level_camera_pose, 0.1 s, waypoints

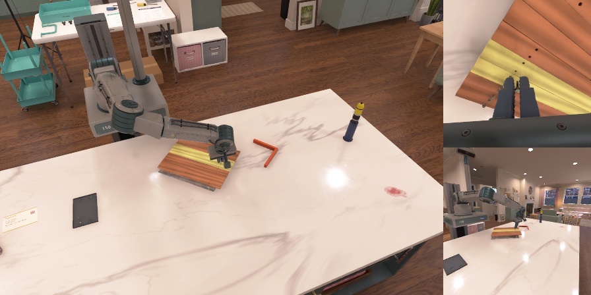R -17 966 899, -8 94 34, -96 2 -29, 6. Base. Camera 1047, -1 70 71, 100 1 0
R496741475492594534404502471006 B500500500

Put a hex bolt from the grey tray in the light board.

R496744475492594534404502472000
